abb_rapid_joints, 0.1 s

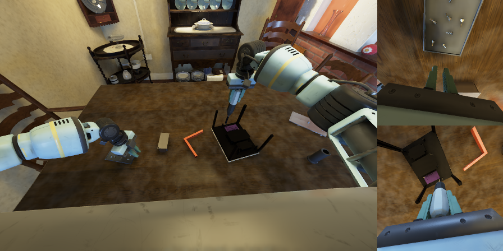R joints 100 29 -74 61 -101 97 -150, 620 -258 245, 0 1 -100, 0 100 1, 33. L joints 90 49 -102 95 87 -57 -63, 466 240 49, -1 -24 -97, 95 -29 7, 15. Torso joints 474. Base. Camera 145 -5 630, 64 -4 -77, -6 -100 0
T_ROB_R: MoveAbsJ [99.8,28.9,-74.5,60.6,-101.1,96.6,-149.8], vmax, fine, tool0;
T_ROB_R: g_MoveTo 32.5;
T_ROB_L: MoveAbsJ [90.3,49.4,-101.6,95.2,86.8,-56.8,-62.8], vmax, fine, tool0;
T_ROB_L: g_MoveTo 14.8;
Set_torso [473.9];
Set_base [0.0,0.0,0.0];

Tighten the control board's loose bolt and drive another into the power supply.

T_ROB_R: MoveAbsJ [99.8,28.8,-74.8,60.5,-101.5,96.4,-149.7], vmax, fine, tool0;
T_ROB_R: g_MoveTo 22.3;
T_ROB_L: MoveAbsJ [91.6,49.6,-102.8,94.3,84.9,-59.0,-86.5], vmax, fine, tool0;
T_ROB_L: g_MoveTo 11.9;
Set_base [0.0,-0.1,0.0];
